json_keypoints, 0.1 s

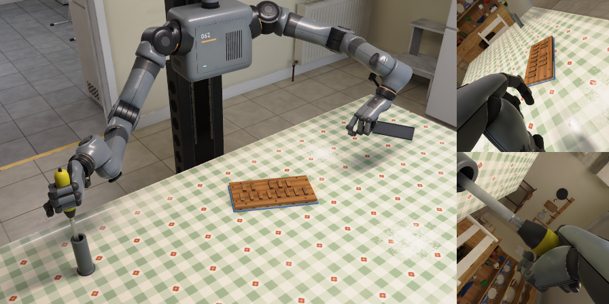R 595 -766 251, 17 -98 -1, 98 18 -1, 0, tips 38 58 105, 24 37 70, 6 36 70, -13 33 63. L 631 233 140, 0 0 -100, -9 100 0, 30, tips 17 -15 108, 27 -78 109, 6 -44 75, -13 -41 66. Base. Camera 1553 -823 950, -72 43 -55, 52 86 -2
{"right": {"points": [573.7, -648.0, 252.2, 584.8, -767.9, 251.1, 604.5, -764.4, 250.8], "thumb": [37.8, 58.3, 104.9], "index": [24.1, 36.9, 70.3], "middle": [5.6, 35.9, 69.6], "ring": [-12.5, 33.0, 63.2]}, "left": {"points": [631.5, 233.5, 259.6, 629.0, 257.8, 139.5, 633.5, 208.4, 139.7], "thumb": [17.0, -14.7, 107.9], "index": [26.8, -77.8, 108.9], "middle": [5.6, -43.8, 74.8], "ring": [-13.2, -40.7, 66.0]}, "base": [0.0, 0.0, 0.000]}

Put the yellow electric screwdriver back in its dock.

{"right": {"points": [574.6, -648.8, 218.8, 585.8, -768.7, 217.1, 605.5, -765.2, 216.8], "thumb": [37.0, 61.7, 103.2], "index": [22.1, 43.9, 56.7], "middle": [8.6, 46.4, 58.7], "ring": [-10.5, 43.6, 53.6]}, "left": {"points": [631.4, 233.8, 259.6, 628.9, 258.2, 139.5, 633.4, 208.5, 139.7], "thumb": [17.1, -14.6, 107.6], "index": [27.1, -78.5, 108.8], "middle": [5.6, -43.9, 74.4], "ring": [-13.3, -40.8, 65.3]}}
